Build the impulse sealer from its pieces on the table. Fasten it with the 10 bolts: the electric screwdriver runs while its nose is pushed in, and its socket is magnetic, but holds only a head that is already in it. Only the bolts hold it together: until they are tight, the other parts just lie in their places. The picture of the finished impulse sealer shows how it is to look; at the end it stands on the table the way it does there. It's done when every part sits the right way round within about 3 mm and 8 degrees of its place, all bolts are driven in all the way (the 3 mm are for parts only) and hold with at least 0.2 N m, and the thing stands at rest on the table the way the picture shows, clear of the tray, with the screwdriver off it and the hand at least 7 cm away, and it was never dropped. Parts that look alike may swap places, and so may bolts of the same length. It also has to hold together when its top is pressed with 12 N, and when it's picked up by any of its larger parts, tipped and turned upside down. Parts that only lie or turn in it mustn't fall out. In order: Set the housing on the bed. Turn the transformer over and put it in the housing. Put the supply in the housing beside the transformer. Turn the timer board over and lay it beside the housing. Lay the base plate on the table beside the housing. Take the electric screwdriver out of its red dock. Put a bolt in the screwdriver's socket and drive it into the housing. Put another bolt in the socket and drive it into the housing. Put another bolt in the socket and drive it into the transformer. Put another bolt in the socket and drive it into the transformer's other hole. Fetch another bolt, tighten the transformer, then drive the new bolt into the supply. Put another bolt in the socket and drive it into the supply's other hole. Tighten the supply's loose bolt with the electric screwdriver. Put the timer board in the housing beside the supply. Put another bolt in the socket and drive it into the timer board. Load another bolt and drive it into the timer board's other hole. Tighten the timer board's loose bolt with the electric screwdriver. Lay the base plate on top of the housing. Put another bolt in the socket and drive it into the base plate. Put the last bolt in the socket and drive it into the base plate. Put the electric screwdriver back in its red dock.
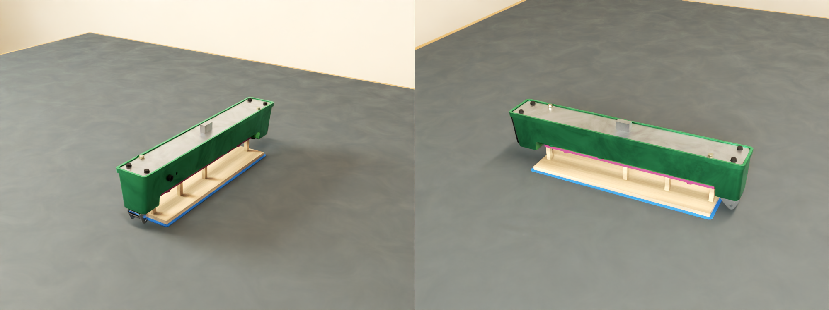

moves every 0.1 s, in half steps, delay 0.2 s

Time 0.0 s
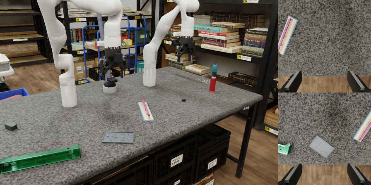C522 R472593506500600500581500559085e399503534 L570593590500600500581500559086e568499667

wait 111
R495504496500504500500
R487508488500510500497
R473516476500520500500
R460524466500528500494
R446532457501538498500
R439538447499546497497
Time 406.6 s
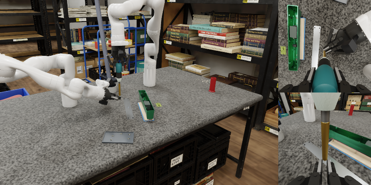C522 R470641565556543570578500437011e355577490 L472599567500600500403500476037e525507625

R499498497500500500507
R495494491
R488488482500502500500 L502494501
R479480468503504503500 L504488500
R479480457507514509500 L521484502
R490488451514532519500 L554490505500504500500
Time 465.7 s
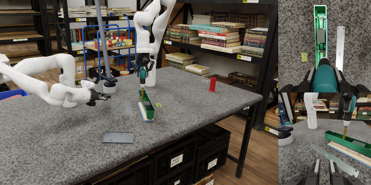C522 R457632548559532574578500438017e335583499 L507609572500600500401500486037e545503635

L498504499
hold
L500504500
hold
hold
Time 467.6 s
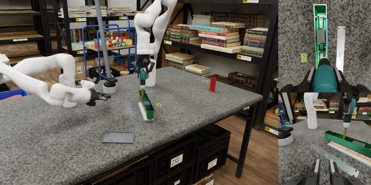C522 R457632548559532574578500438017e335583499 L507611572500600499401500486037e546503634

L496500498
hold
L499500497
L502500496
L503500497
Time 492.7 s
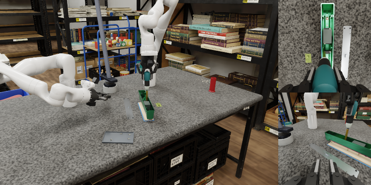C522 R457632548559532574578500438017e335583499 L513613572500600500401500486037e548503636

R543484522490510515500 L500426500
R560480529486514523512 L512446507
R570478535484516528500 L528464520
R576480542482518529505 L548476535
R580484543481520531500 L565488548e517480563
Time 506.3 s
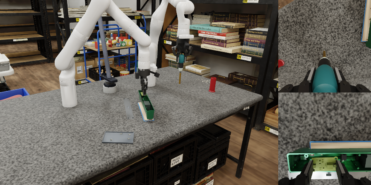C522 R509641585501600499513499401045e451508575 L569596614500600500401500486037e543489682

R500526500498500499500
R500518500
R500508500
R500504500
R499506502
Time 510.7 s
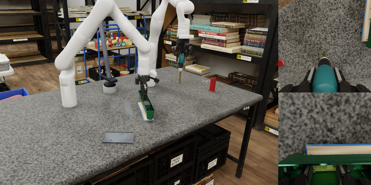C522 R509649585501600498513498401045e456512576 L569596614500600500401500486037e543489682

R499474502
R501446503501500498494
R499436487502508501500
R492442471502516501479
R479454446502530501500
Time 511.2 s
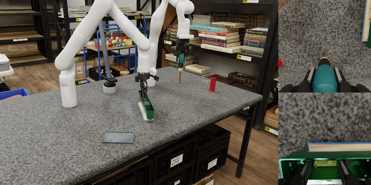C522 R509644585501600498513498401054e453509576 L569596614500600500401500486037e543489682

R468462424504544502486
R462470407503554503500
R461474404503556503493
R460480402504556502500
R458486401504556502500
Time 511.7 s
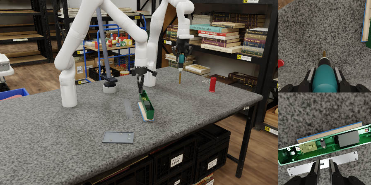C522 R503632570499600500482500402018e442503571 L569596614500600500401500486037e543489682

R458492401503556503500
R457496403503556503500
R461498400504556502500
R460500402504556502500
R460502402503558503500
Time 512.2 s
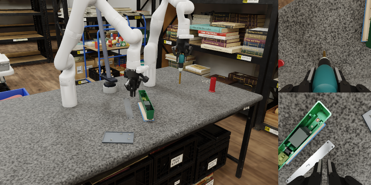C522 R492628544499600504435502424009e435501563 L569596614500600500401500486037e543489682

R461506404503556503500
R461514404503556503500
R462524409501556503500
R463536411502556501500
R466544413502556501500
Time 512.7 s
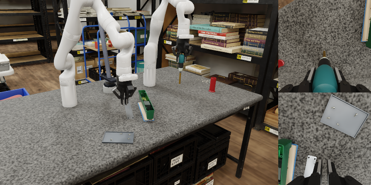C522 R482629518500600507406502467009e434504553 L569596614500600500401500486037e542489682

R466554413504556502500
R470560421504554502500
R468564429501550503500
R478562443500540500500
R487554469500522500500
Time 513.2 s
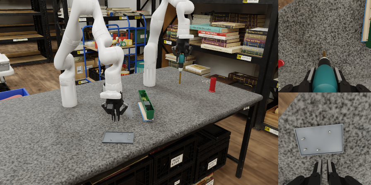C522 R472642495502599510402500518009e438513538 L569596614500600500401500486037e542489682

R496540490500508500500
R502520501
R499508502
hold
hold
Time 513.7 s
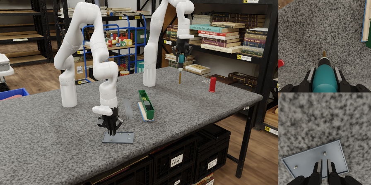C522 R469654487503599511407499537009e441521530 L569596614500600500401500486037e543489682

hold
hold
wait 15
R500502500500498500500
R500506500500494500500
R499512502500492500500
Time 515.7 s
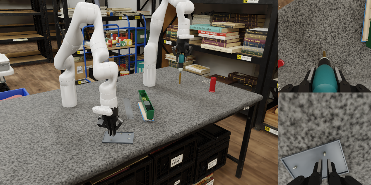C522 R469654487504599510407500537009e441521530 L569596614500600500401500486037e543489682

R499518502501490498500
R499520502501492498500
R497520501500496500500
R500514500
R500510500
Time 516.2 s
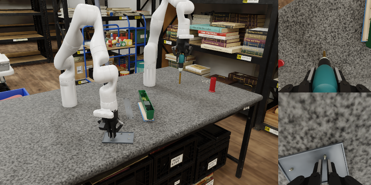C522 R469658488504599511405500530009e441523528 L569596614500600500401500486037e543489682

R500506500
hold
R500506500500500500495
R500506500500500500495
R500506500500500500495
R500500500
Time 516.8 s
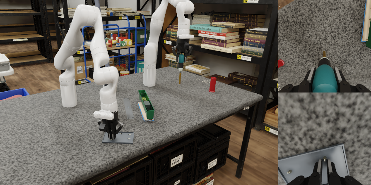C522 R469659488503599510405500530009e442523528 L569596614500600500401500486037e543489682

hold
hold
R500504500
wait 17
R499496502
R499484502
R501468509498492495500
R501460518495482485500
R498468532492472477500e431450511 L496498498500498500500
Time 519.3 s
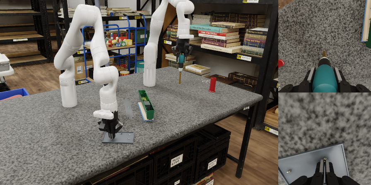C522 R469658488503599510405500530002e442523528 L569596614500600500401500486037e543489682

R497482540489466474500e407454495 L489498495
R501490546490464472500e392466478 L483498493500498500500
R500492543491464470500e384480468 L477498488500496500500
R500492543489464468500e380492462 L464498483500494500500
R498492542489464468500e375506456 L454496479500494500500
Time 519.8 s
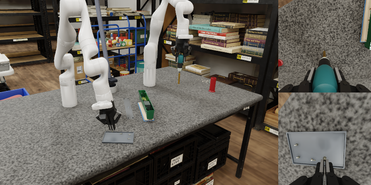C522 R469652496520598506402520504002e423512529 L567596613500600500401500485037e542489682

R499490545489462469500e373520451 L449496477500492500500
R499490545489462468500 L443496470500492500500
R500492548492462467500 L434496467500490500500
R497494549490458466500 L428496464500490500500
R500492554487454462500 L420498463499488502500e513504473
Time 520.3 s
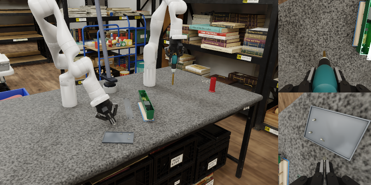C522 R469650508543590507416543469002e392514518 L555596607500600500402500478037e542489679

R498490558487452458500 L414498461499488502500
R499490562487450458500 L413496460498488499500
R498490564487448458500 L411496458500488500500
R499490566488446456500 L410496457500486500500
R498490564486446455500 L408496456499486502500
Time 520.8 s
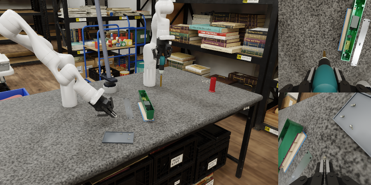C522 R468647522565573521454559434002e359535506 L534596597500600500405500468037e544491671

R497490566486446455500 L406496455497486501500
R496490568486444455500 L405496453500486500500
R496490569486442455500 L403496452500486500500e483524420
R496490569486442455500 L403494452500484500500
R493490571486442455500 L404494454499484502500
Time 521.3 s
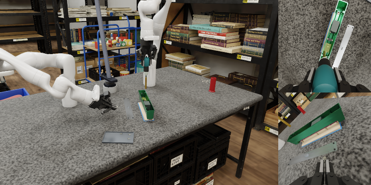C522 R467644540572550547516554417002e338572499 L509595585500600500410500455037e543494653

R495490571487444458500e539598479 L404496454499486502500
R504492569488456467500e556558473 L404496454498486499500
R516494562492468477500 L407498458498486499500
R519498549496482488500 L426504465498490499500
R519500532 L452512474499492502500
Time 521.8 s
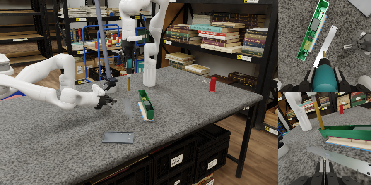C522 R466642557559533574570526433002e342600494 L484594573500600501418500443037e532502633

R512500518 L477510486499496502500
R503500508502500501500
R499500497
hold
hold
